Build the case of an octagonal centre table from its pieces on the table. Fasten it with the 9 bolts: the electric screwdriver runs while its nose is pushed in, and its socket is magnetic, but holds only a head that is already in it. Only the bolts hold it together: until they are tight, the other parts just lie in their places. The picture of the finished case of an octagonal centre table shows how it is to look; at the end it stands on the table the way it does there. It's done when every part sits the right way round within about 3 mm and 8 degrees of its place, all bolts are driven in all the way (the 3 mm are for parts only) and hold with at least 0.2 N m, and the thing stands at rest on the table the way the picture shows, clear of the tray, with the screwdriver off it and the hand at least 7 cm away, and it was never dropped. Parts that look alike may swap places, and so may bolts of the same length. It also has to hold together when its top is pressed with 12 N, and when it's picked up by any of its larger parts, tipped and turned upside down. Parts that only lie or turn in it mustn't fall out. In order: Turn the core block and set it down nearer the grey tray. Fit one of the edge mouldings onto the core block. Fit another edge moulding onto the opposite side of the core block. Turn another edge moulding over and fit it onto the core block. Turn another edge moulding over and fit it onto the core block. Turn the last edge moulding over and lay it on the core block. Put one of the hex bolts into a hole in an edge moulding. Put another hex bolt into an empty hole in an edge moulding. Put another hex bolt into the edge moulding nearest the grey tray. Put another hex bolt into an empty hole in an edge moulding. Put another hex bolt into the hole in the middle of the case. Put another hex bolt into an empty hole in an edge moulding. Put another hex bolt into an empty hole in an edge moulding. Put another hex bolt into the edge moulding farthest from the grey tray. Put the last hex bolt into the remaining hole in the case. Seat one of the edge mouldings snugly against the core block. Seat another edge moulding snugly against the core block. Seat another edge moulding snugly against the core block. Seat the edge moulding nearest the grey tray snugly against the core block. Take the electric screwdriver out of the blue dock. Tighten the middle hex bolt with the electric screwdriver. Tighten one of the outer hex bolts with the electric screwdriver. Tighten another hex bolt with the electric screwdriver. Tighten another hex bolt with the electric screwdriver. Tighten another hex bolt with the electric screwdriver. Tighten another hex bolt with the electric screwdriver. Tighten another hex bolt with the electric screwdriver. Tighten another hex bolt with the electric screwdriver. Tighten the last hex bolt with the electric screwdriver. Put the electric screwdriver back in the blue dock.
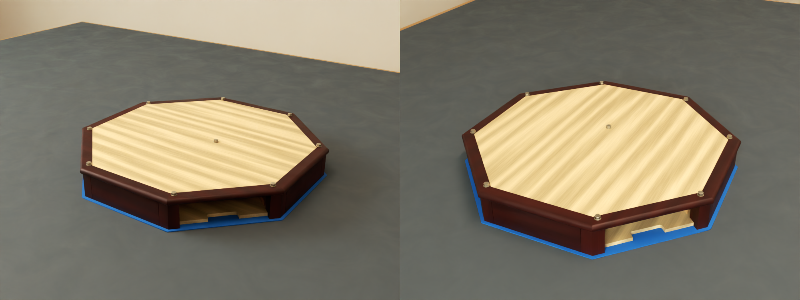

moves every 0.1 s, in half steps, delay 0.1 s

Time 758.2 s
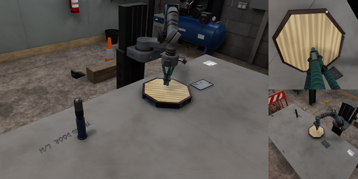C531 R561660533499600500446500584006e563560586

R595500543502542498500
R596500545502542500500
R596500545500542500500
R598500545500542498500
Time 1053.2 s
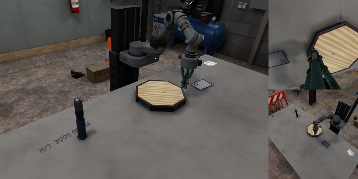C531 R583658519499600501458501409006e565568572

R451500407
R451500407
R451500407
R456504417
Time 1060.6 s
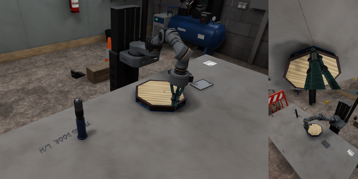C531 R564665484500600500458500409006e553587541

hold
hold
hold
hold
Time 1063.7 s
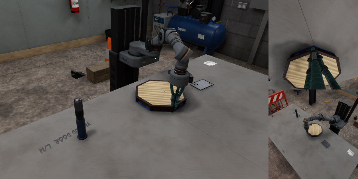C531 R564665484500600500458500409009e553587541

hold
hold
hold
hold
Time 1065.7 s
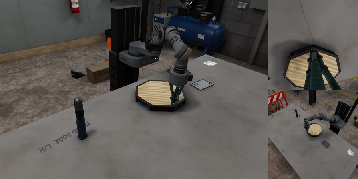C531 R563664485500600500458500409009e552585543

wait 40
R500498500
R502484502
R507470508
R522472528
R540482551
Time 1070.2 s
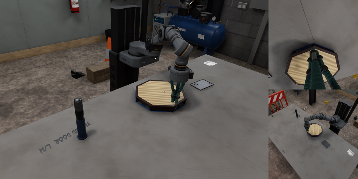C531 R564660486500600500457500409009e552583544

R555492570500498502500
R560500578
R560504582
R562502582502498500500
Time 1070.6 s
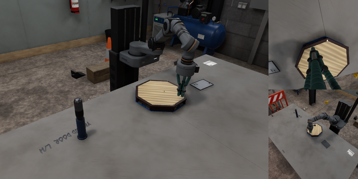C531 R576659502499600500458500409009e560576556

R562502582
R562502582
R560502582500498502500e535488564
R560502580
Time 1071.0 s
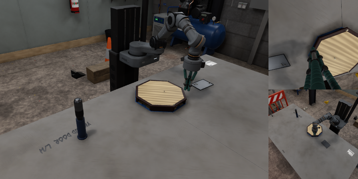C531 R590659520500600500459500409009e568570571

R562502582502498500500
R562502580502498500505
R562504580
R562504582500498500500
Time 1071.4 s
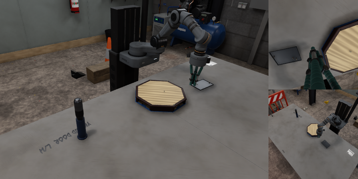C531 R603660537499600500461500408014e574568584

R560502582500498500497
R560504580502498500500
R551512568502498500500
R540520553
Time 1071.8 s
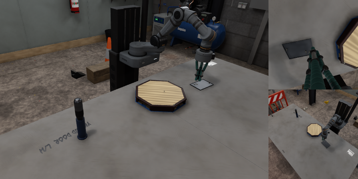C531 R617661555499600500462500408010e580566596

R525530534
R514536521e517516511
R507538508
R502536504
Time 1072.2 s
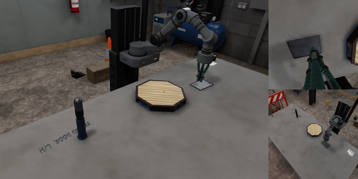C531 R622668562499600500462500407011e585568600

R500524500
hold
hold
hold
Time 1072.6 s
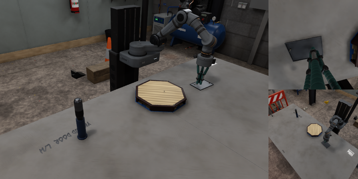C531 R622672562499600500462500407011e586570599

hold
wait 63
R496500502
R489502513500498500500
R482504521
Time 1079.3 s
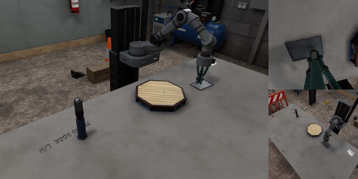C531 R621672562499600500462500407011e586570600

R484508521
R487510515
R495512508
R498510502
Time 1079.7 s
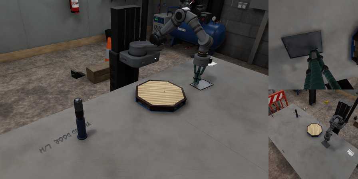C531 R618674566500600500463500407011e584568603

hold
R498504500
hold
hold
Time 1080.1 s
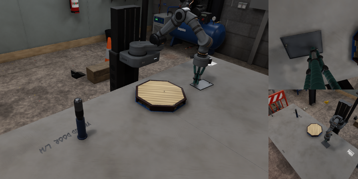C531 R618674566500600500463500407010e584569603

R502504502
R506504506
R509504507
R511504509
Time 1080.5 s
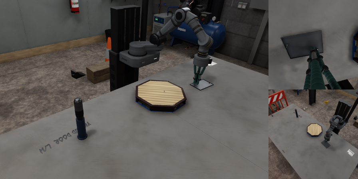C531 R619674567500600500463500407010e585569603

R511504509
R511502507
R506500506
R506496502
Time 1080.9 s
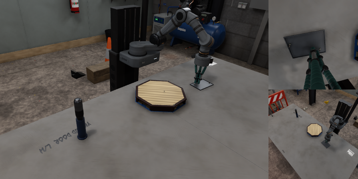C531 R621674568499600500463500407010e586569604

R508488495
R511484485
R515490479
R516496477
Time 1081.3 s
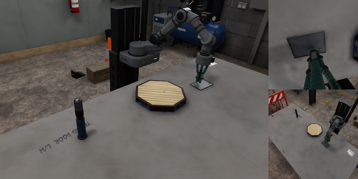C531 R623672566499600500463500407011e586569603

R511498485
hold
R500500500
hold
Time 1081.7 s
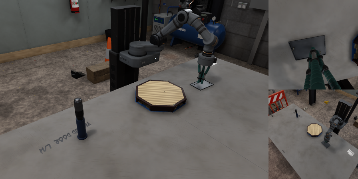C531 R624671564499600500463500407011e588570601

hold
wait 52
R494506504500498500500
R487512509500496500500
R487516511500496500500
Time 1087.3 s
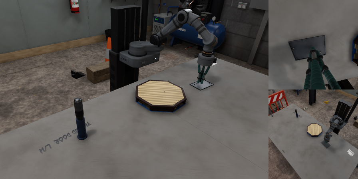C531 R624672564499600500464500407011e587570601

R492516507
R496514502
R498510500
R498506500
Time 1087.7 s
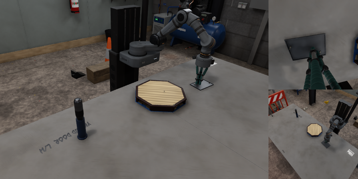C531 R622675566499600500465500406011e587570601

hold
hold
R500502500500500500489
hold
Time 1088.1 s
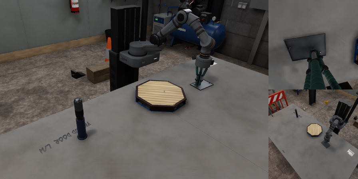C531 R622676565500600500465500406011e587571601

hold
R500502500
hold
hold
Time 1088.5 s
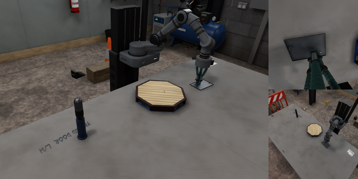C531 R622676565500600500465500406005e587571601

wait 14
R498492504500502500500
R496484506500506500500
R495490508500510500500
R495502510500512500500
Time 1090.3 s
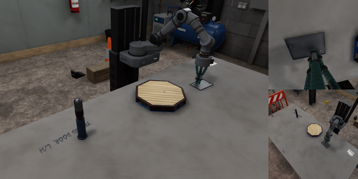C531 R621674566500600500462500407005e586569602

R497508508
R498508504500504502500
R498506502
R500504500500500500514
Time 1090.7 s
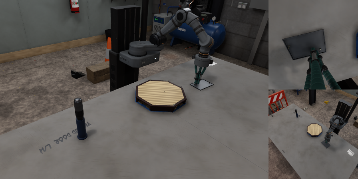C531 R620675568499600500458500409005e586569603

R500502500
R500502500
R500504500500500500493
R500498500
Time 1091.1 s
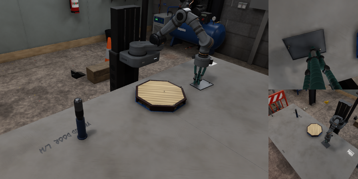C531 R620676568499600500458500409019e586569603

R498504502
hold
R498502502
hold
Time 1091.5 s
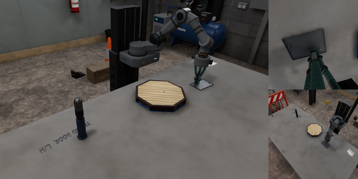C531 R620676568499600500458500409008e586569603

R498500502
R498500504
hold
R498500504
hold
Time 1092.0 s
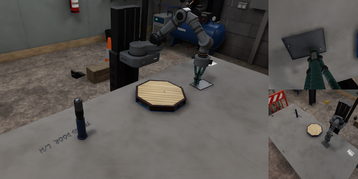C531 R620676569499600500458500409008e586569604

hold
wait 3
R498496504500500500497
hold
R498502502
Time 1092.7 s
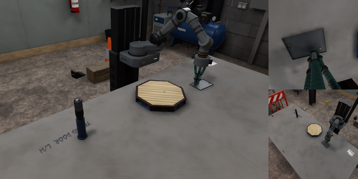C531 R620676569500600499458499409008e585569604

R496506504
hold
hold
hold
R496504504502500502506
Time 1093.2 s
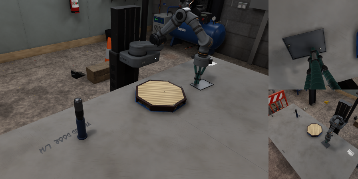C531 R620675569500600499458499409006e585569605

hold
hold
R498498504502500500497
hold
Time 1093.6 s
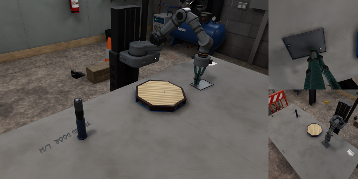C531 R620676569500600499458499409011e586569604

R498496502500500500497
R498502502
hold
R498500502
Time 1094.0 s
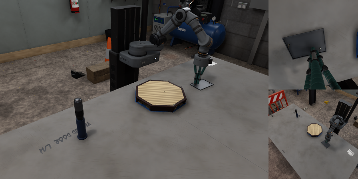C531 R620676569500600499458499409008e585569604

hold
R498496502
hold
R498496502
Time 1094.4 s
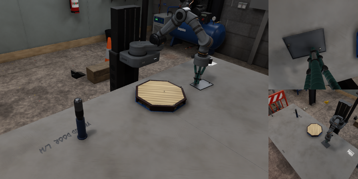C531 R620675569500600499458499409008e585568605

hold
R496496504
hold
R498498504
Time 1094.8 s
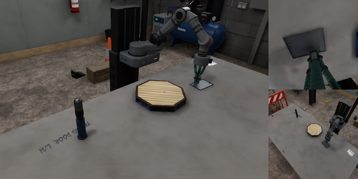C531 R620674569500600499458499409008e585568605

R498498504
R496498504
hold
R496502504
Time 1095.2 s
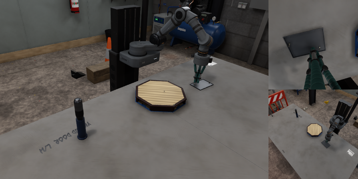C531 R620674569500600499458499409008e585568605

hold
R496502506
hold
R496504504
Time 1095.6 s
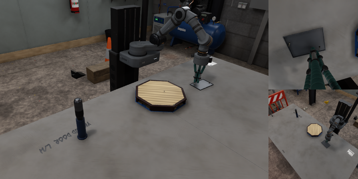C531 R620673569500600499458499409009e584567606

R496506504502502502503
R496504504502502502503
R496504504502500502497
hold
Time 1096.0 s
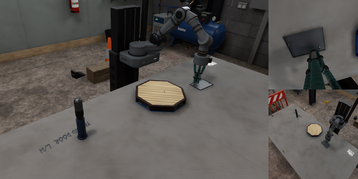C531 R619674570500600499458499409011e584567606

hold
hold
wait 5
R496502506
R496500506
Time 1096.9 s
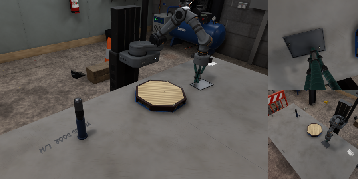C531 R620674569500600499458499409006e584567606

R496496506
R496492506
R496490504
R498492500
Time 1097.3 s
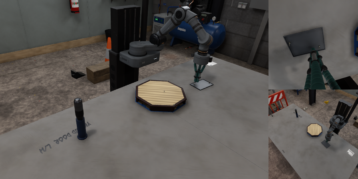C531 R619672570500600499458499409003e584567606

hold
R500500500
hold
hold
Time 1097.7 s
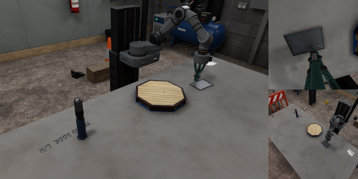C531 R619671570499600500458500409003e584566606

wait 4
R500500500500500500508
R504500494
R511500485
R511500485
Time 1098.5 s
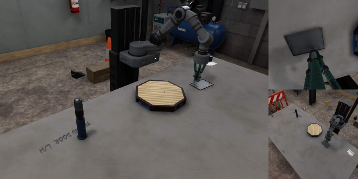C531 R620671569499600500458499409011e584567606

R505500492
hold
hold
hold
hold
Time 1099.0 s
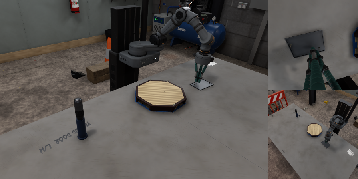C531 R621671568499600500458500409011e585568604

hold
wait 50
R496490494500504500500
R491482487500510500500
R482488473500524500500
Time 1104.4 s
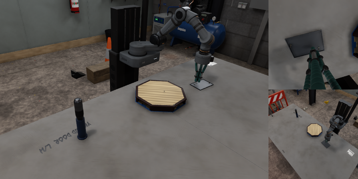C531 R620670567500600500456499410011e585567604

R477500466500534500500
R482512473500526500500
R491518491500512500500
R498512500
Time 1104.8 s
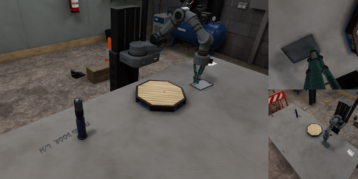C531 R616671561500600500440500420011e583567601

hold
hold
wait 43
R498504504
R495512510
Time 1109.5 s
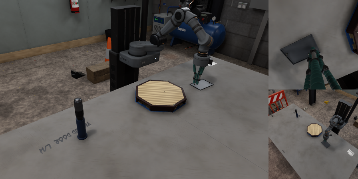C531 R616671561499600500439499420011e583568600

R493516515
R495516510
R498514504
R500512502
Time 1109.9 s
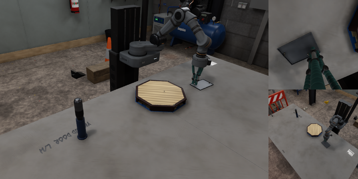C531 R615674564500600500439500421011e583568601

R500508500
hold
R500502500500498500489
R500504500
